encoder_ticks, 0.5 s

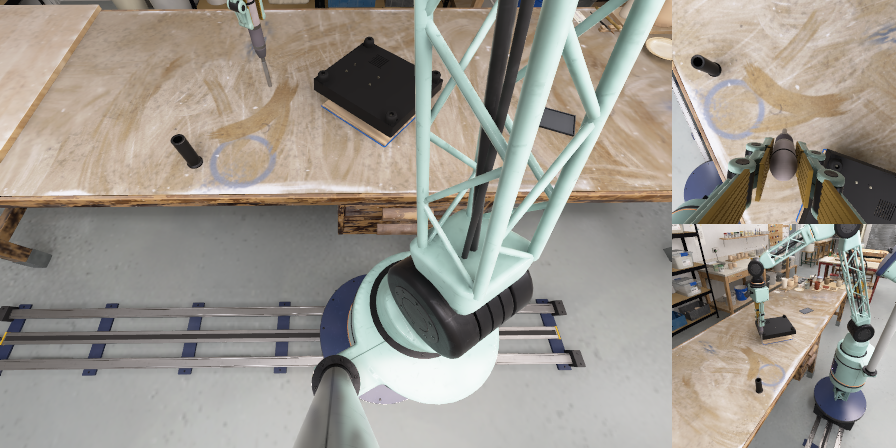R joints -5 19 102 0 59 -29, 710 61 334, 0 0 -100, 56 -83 1, 30. Torso joints 6. Base. Head -26 65. Camera 35 183 653, 38 -19 -91, -44 -90 0
1987,2265,3205,2043,2721,1719,30,6,0,0,2048,1752,2788

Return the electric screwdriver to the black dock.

1873,2278,3180,2054,2738,1828,0,6,0,0,2048,1753,2788
